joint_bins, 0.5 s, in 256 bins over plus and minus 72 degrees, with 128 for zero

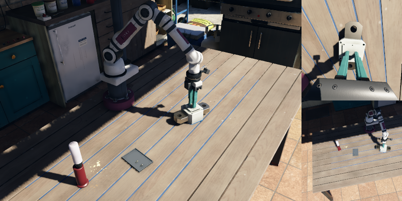R joints -13 37 101 -13 50 113, 402 94 83, 0 0 -100, 92 -39 0, 17. Camera 943 -900 860, -52 65 -56, 80 60 -4

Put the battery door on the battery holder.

128 128 129 128 127 128 0
